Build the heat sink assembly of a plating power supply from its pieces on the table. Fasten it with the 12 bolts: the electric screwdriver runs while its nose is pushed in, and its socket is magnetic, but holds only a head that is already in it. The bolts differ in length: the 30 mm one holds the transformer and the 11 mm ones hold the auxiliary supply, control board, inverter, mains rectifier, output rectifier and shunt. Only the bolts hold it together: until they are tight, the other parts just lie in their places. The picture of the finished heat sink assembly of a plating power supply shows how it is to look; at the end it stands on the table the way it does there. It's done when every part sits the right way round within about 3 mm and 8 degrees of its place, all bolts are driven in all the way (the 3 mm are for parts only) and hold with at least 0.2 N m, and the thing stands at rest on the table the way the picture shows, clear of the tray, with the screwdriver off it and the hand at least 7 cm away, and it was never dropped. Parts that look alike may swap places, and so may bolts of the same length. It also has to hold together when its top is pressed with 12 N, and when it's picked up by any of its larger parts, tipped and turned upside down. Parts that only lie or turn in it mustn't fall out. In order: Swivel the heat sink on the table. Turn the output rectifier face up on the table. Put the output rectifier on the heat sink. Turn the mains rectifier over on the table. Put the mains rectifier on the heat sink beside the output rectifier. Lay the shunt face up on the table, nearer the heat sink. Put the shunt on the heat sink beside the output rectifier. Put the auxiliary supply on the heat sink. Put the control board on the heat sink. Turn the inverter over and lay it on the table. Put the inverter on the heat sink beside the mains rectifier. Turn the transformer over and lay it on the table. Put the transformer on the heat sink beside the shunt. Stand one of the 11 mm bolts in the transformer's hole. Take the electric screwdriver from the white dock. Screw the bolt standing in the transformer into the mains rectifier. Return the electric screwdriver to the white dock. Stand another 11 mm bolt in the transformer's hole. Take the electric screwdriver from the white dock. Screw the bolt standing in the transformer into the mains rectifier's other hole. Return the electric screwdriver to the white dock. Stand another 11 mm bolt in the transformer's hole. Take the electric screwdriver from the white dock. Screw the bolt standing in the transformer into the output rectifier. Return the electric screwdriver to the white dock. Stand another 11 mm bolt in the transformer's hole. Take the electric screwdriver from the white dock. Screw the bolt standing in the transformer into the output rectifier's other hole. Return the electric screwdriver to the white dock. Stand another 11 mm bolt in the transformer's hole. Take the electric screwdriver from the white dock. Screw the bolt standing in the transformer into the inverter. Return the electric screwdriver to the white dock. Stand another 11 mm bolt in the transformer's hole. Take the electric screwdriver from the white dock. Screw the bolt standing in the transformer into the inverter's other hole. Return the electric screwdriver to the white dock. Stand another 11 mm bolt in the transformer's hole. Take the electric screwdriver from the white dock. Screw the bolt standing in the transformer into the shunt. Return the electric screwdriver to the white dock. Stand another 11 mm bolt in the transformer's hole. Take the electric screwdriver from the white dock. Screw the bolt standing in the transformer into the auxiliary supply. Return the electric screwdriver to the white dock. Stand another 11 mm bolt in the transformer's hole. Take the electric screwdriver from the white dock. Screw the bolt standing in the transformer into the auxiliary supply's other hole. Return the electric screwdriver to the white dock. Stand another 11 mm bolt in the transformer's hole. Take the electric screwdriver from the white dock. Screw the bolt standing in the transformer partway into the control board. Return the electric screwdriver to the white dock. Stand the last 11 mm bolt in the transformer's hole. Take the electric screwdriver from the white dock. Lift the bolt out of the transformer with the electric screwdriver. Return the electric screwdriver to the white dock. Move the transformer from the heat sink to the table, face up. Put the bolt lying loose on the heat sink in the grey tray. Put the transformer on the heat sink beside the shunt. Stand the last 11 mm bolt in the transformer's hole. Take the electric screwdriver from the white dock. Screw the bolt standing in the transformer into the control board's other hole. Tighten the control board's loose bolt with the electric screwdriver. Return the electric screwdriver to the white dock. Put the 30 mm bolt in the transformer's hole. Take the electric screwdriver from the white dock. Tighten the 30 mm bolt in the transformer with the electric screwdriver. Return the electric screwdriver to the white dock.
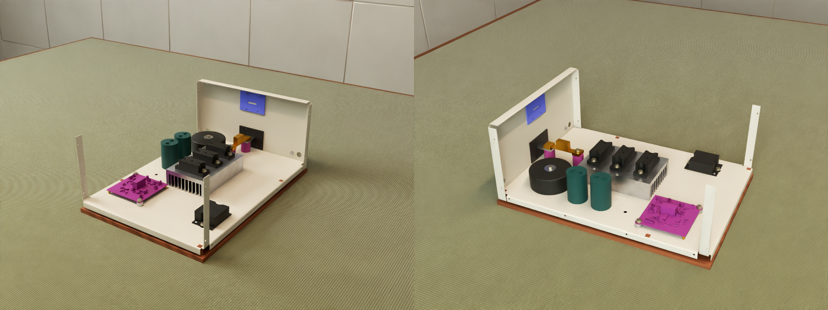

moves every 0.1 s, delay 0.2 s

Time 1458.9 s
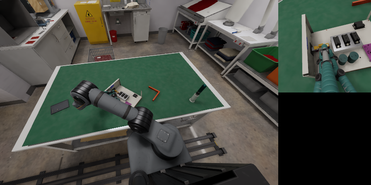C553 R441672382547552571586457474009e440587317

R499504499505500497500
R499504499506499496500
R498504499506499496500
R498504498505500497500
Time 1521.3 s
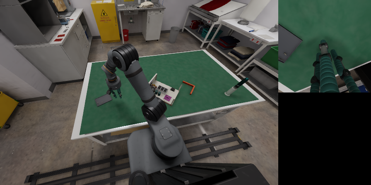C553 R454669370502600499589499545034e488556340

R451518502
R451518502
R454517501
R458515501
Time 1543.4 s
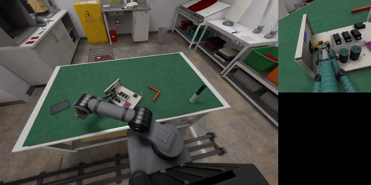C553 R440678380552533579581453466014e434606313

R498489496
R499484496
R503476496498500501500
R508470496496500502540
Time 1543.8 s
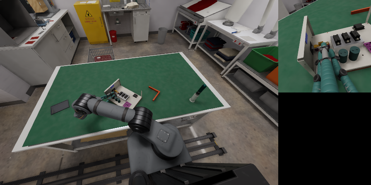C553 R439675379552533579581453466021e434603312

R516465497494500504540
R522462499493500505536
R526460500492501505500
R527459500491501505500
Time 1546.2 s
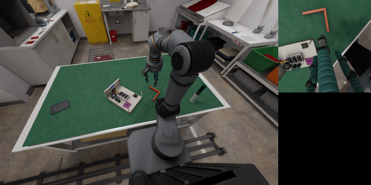C553 R529627375505600508600496495062e541539314

R550500499497500501500
R550500499497500501500
R549500499497500501500
R549500500
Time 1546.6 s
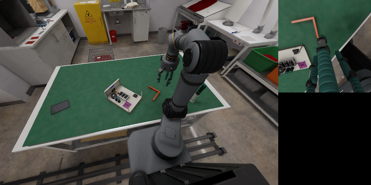C553 R551627374501600503600499495062e550539315

R550500500499500500500
R550500499
R550500499
R550500499
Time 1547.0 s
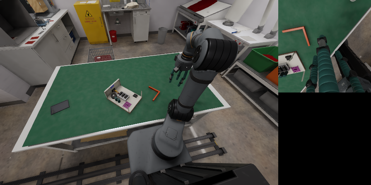C553 R573626374499600499600501495062e560540319

R551500499
R551499499
R550500500
R550500500
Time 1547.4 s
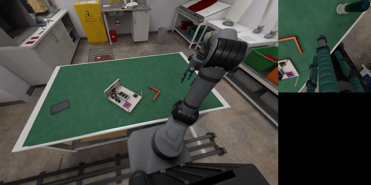C553 R595626374499600499600501495062e571542323

R550500500
R548502500
R539506499
R529510499
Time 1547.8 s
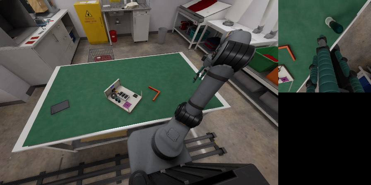C553 R618626374499600499600501495062e584547327

R517511500
R508509501
R503505500
hold
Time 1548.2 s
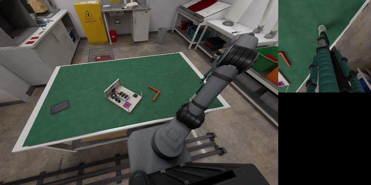C553 R631630374499600499600501495062e593552330

hold
hold
hold
hold
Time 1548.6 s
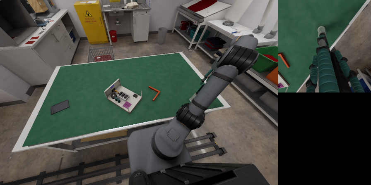C553 R632631374499600500600501495062e593552330

R500500500500500500494
R500502500
R499506500
R499514501
R500522501501501500500
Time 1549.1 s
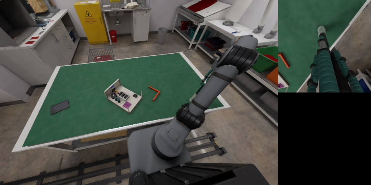C553 R632632374499600500600501495056e593552330

R500529500
R500534500
R500535501
R500534501
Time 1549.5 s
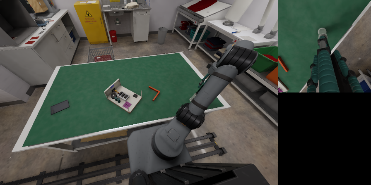C553 R632643374499600500600501494056e594553331

R500528500
R500521499
R500513500
R500507500500500500460
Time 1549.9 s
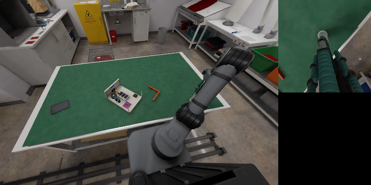C553 R632657374499600500600501494056e597556334

R500503500500500500460
R500502500500500500460
R500501500500500500460
R500500500500500500461
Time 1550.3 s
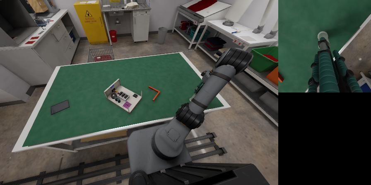C553 R632660374499600500600501494044e598557336

hold
hold
hold
hold
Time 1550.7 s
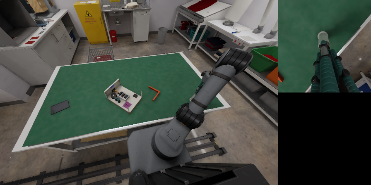C553 R632660374499600500600501494030e598557336

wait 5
R501499500
R501497500
R500492500
R500485500
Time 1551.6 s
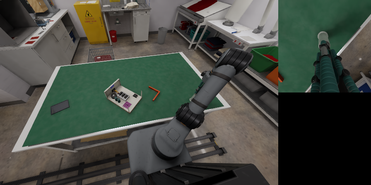C553 R632660374499600500600501494030e598557336

R499478500
R499472500
R499468500
R499466499
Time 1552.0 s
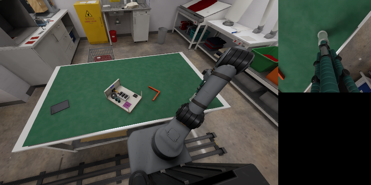C553 R632654374499600500600501494030e596555334

R499467500
R500471500
R501479500
R501486500
